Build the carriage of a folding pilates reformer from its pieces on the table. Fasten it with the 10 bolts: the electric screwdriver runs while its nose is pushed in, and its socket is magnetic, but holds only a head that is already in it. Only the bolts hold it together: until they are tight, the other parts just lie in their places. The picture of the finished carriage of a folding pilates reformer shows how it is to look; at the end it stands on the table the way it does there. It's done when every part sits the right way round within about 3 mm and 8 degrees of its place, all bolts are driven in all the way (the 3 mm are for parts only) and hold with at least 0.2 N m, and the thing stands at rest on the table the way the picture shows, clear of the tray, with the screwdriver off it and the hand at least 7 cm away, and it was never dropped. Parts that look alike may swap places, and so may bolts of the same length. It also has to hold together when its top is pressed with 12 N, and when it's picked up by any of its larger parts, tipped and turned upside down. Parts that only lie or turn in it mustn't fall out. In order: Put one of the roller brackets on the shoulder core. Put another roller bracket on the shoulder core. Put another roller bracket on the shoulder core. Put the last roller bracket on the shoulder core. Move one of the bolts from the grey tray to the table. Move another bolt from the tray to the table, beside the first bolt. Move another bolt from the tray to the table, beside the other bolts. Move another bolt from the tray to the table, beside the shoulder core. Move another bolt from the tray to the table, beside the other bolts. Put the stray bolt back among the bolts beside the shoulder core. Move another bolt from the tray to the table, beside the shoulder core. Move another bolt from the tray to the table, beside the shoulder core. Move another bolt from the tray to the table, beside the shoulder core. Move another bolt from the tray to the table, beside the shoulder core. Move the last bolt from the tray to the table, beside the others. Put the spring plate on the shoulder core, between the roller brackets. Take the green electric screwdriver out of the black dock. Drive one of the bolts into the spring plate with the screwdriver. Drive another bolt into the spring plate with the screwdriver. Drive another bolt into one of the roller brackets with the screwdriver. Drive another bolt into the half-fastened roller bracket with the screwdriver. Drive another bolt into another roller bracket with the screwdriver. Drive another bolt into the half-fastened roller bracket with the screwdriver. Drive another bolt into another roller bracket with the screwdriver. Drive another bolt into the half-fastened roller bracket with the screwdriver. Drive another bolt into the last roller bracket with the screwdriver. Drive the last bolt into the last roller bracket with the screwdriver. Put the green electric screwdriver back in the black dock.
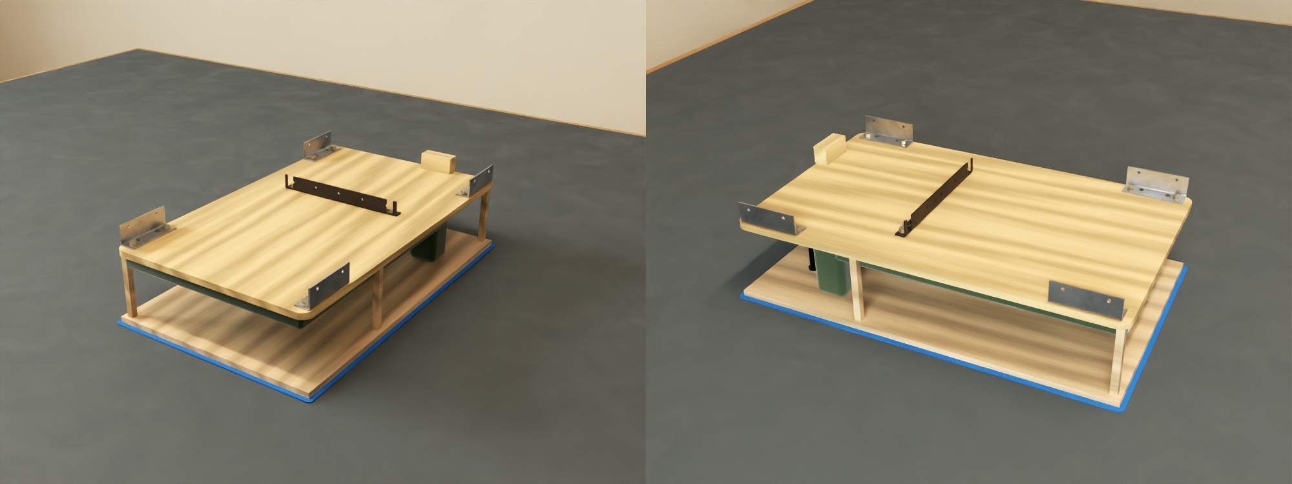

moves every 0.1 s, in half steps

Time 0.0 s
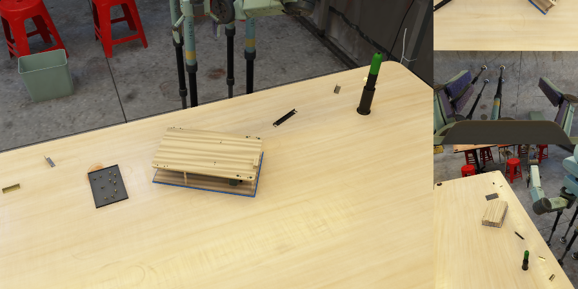C543 R476671567500600500406500466120e560642575

hold
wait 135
R500500500500500500460
R504502499500494500460
R512506498500482500460
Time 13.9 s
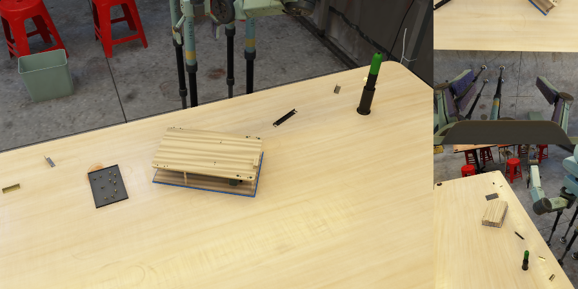C543 R476671567500600500407500464108e560642575

R528512497500464500460
R546518494500446500460
R561524492500428500460
R573530488500414500460
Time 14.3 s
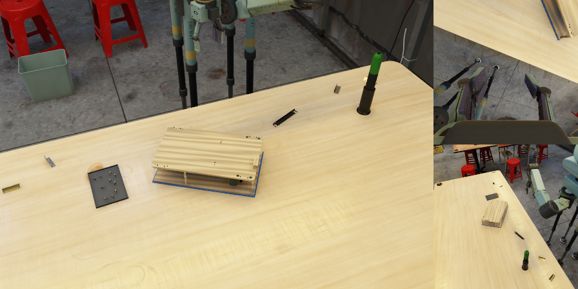C543 R486675566500600500430500429071e568641584

R579534487500406500464
R580534491500404500500
R578530495500406500500
R578528495500404500500e537482599
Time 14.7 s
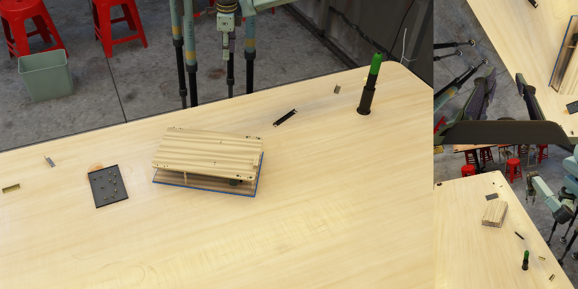C543 R503682564500600500492500400039e580640602

R580528495500404500500
R579530499500406498500e523492589
R580530507500404498500e527520577
R581526511500404500500
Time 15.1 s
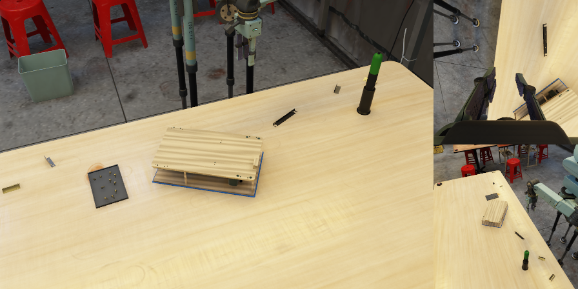C543 R519688564500600500557500418039e586640621

R583526512500404500500
R583528512500404498500e506496586
R581528511500404498500e512520569
R581530511500404500500
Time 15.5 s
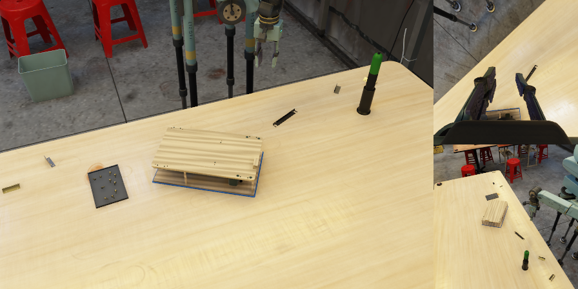C543 R536694566500600500596500473039e589642638

R583532510500402500500
R581532513500404498500e500510559
R577530513500406498500e504528548
R578532515500404500500
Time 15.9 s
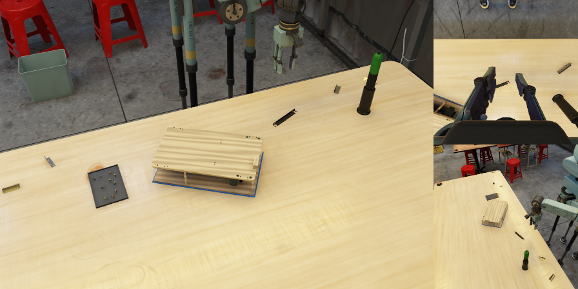C543 R553701569500600500591500541039e589645651

R576530518500404500500
R578530519500404498500
R578530517502406498500e496516537
R580528517500404500500e503528532
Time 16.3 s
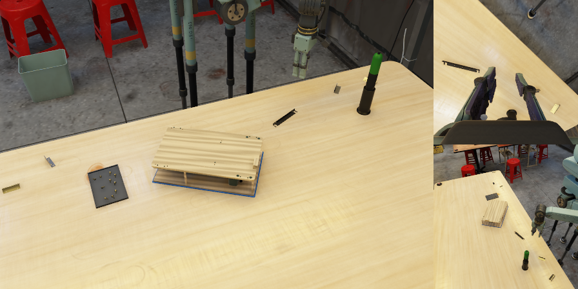C543 R569707573500600500544500590039e587646660

R578530515500404500500
R574530516500404498500
R574532516502404498500
R577530513500404498500e492498514
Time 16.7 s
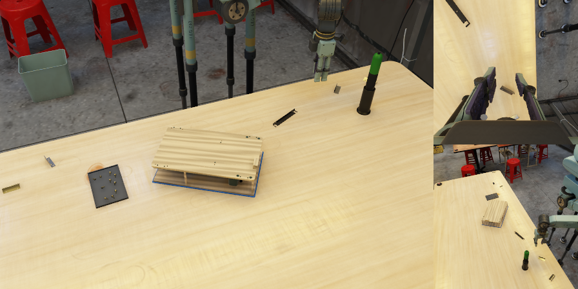C543 R585714576499600501476499597039e586646666

R577532513500406500500
R575534514500406500500
R571532512500410498500
R563528512500420498500
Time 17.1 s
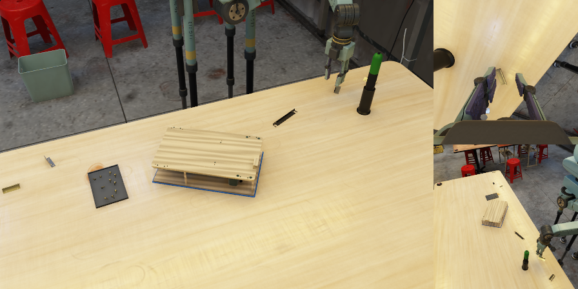C543 R600721579499600500422499563039e585647667

R548518510500438498500
R534512506500458498500
R519506503500478498500
hold
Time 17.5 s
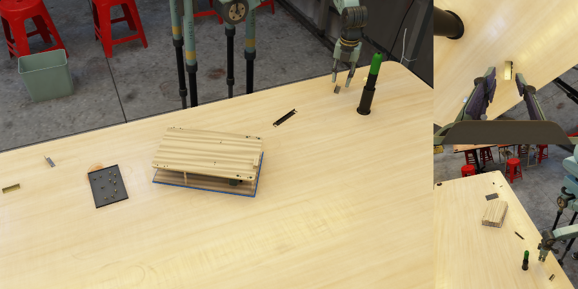C543 R607723580500600500408500540039e585646666

R500500500500498500500
hold
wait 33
R502500500
R504504499
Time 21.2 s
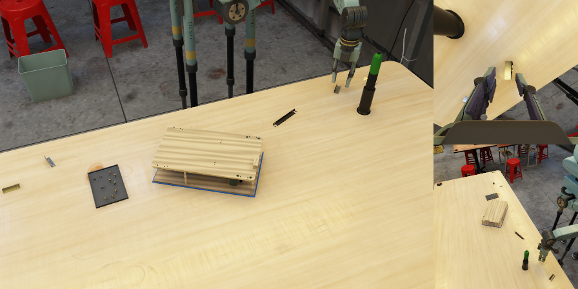C543 R607723580500600500408500539039e585646666

R506508499
R506512497
R507514495
R509516494
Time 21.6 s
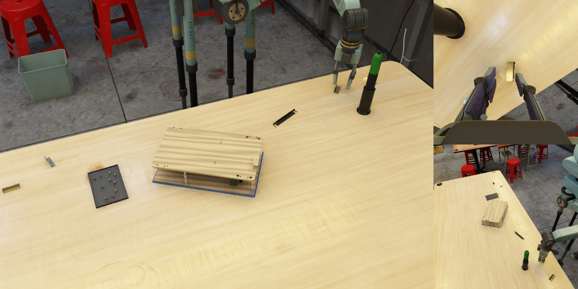C543 R608725579500600500408500539039e586648665

R510514496
R506510497
R504508497
R502508498
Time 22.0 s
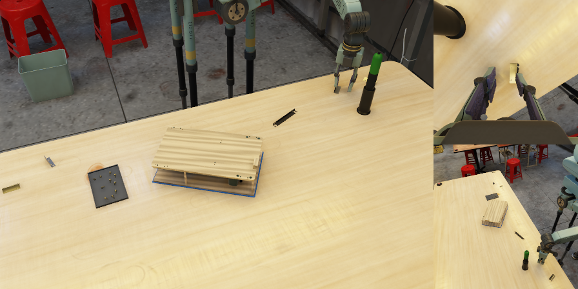C543 R609727578500600500408500540039e587649664

R500506500
R496506501
R494506501
R496506503
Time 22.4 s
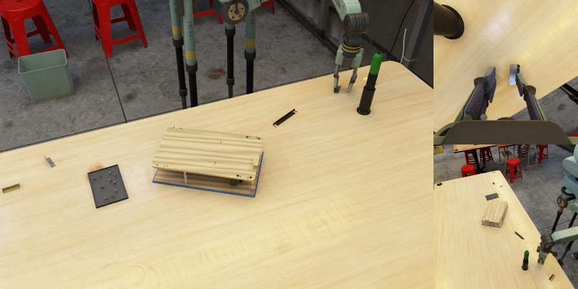C543 R609728579500600500408500539040e587649664

R496504503
R496504503
R496504503
R494506503
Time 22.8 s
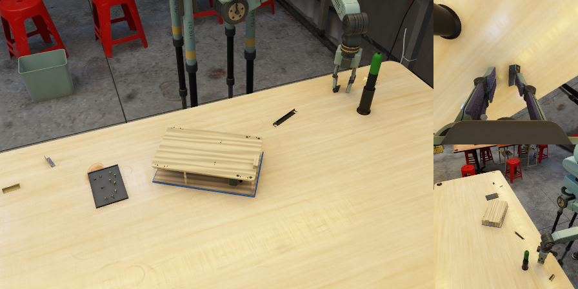C543 R608729579499600500408500539040e587649665

R494506501
R496504501
R498504500
R498506500
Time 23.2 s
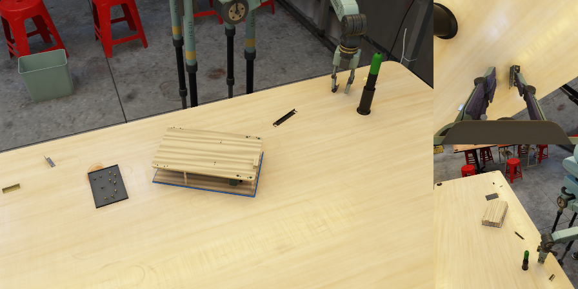C543 R607730579500600500408500539039e587649665

R496506501
R496504501
R496504503
R498502502
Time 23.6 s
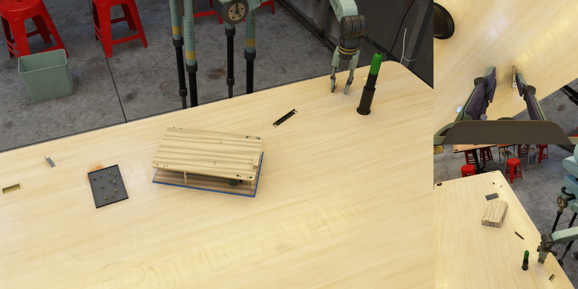C543 R606731580500600500408500539039e587650666

R496498503
R494494503
R492494503
R490494504e499502506
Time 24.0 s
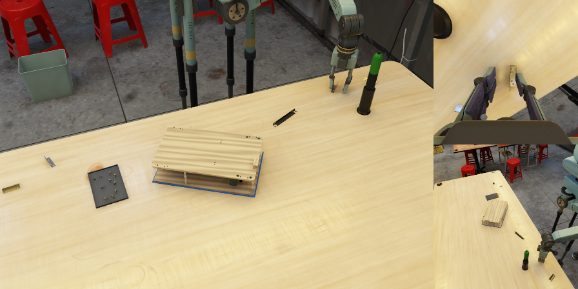C543 R605730580500600500408500539039e586649666

R489496504
R490498504
hold
hold
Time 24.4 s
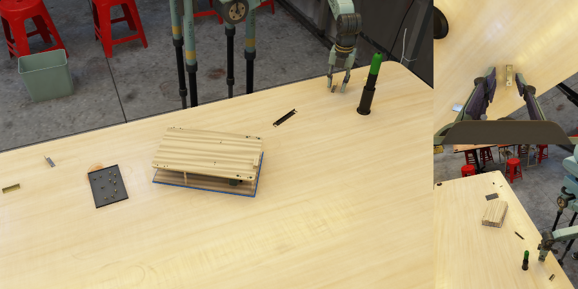C543 R603729581500600500408500539039e586649668

R500500500
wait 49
R500500500500502500484
R500502502
R500502502500500500500
R500504502
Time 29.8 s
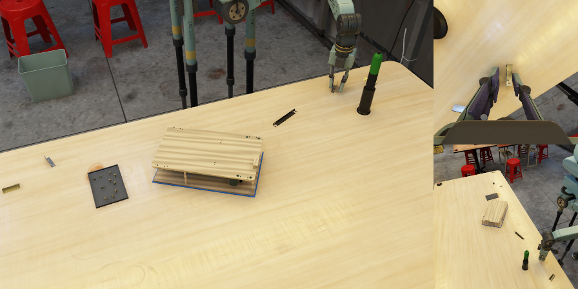C543 R604730581500600500408500540023e586649668

hold
hold
R500502500500500500476
hold
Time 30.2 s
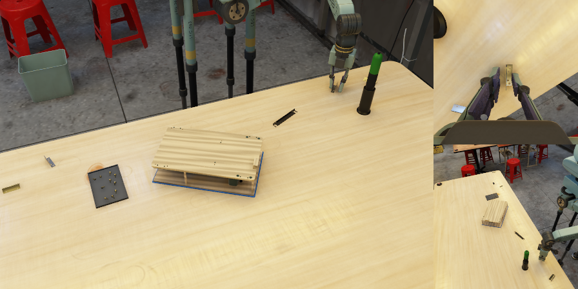C543 R604730581500600500408500540023e586650668

hold
hold
hold
hold
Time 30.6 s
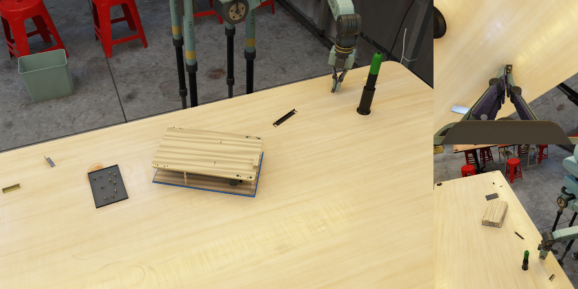C543 R604730581500600500408500540001e586650668

hold
hold
hold
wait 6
R500496500
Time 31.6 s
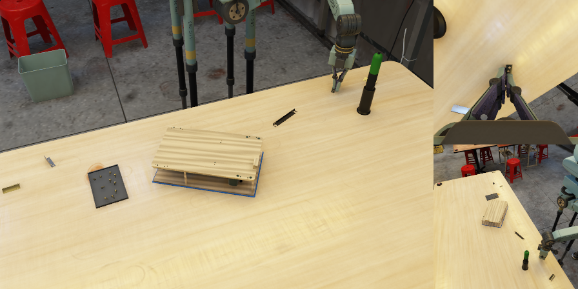C543 R604730581500600500408500540000e586650668

R500492500
R496484499500504500500
R489476496500514500500
R474468488500528500500
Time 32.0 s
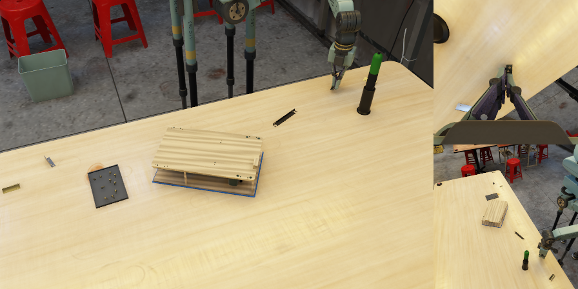C543 R602726581500600500411500546000e586648668

R454466479500546500500
R434468469500564500500
R418476459500578500500
R409480453500584500500
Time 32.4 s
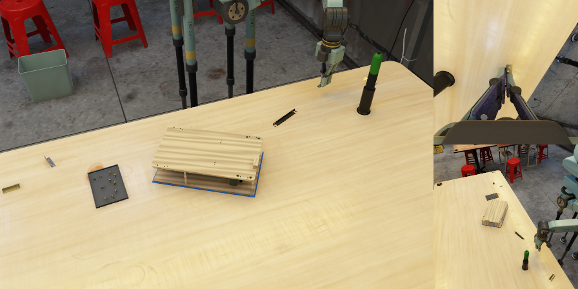C543 R587720574500600500443500582000e586646664

R404482447500588502500e519510444
R404482445500588502500
R404484447500588502500
R403484452500590500500
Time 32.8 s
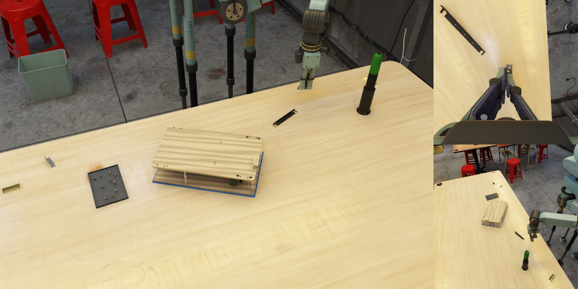C543 R567717563500600500503500600000e590647652

R401484452500590500500
R401484452500588500500
R394484451500590502500
R395486453500590502500e497516401
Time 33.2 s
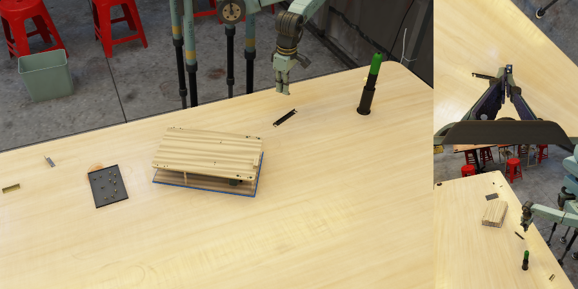C543 R546713553500600501562499578000e591648633

R397486453500588502500
R398486448498590500500
R400486446498590500500
R400486448500590502500
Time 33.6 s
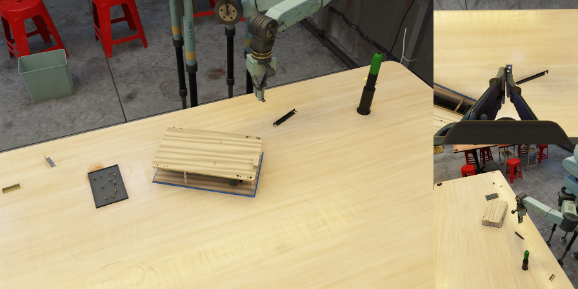C543 R525711542501600500597499525000e587650611

R402486448500590502500
R402486450498590500500
R403484452498590500500
R403484454498590500500
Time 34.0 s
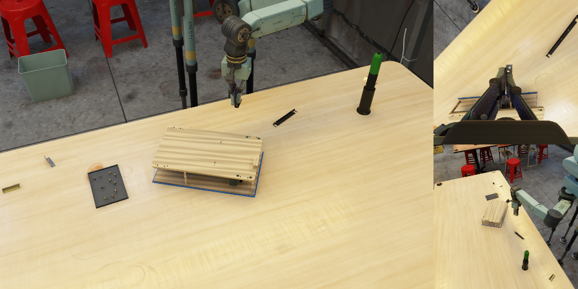C543 R505707532500600501592500462000e578652590

R400484448500590502500
R400486446500590500500
R402488448498590500500
R402488450498590500500
